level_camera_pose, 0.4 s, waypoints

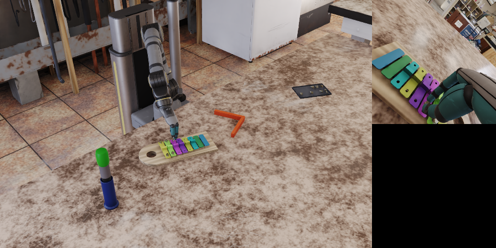R -72 923 1229, 4 100 0, 30 -1 -95, 0, tips 13 30 104, 13 49 106, 5 37 60. Base. Camera 967, -2 58 82, 100 3 0
R482731557504600500530499405000t500500500i500500500m500500500 B500500500

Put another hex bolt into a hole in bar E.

R482731557505600500530499405000t500501501i500498499
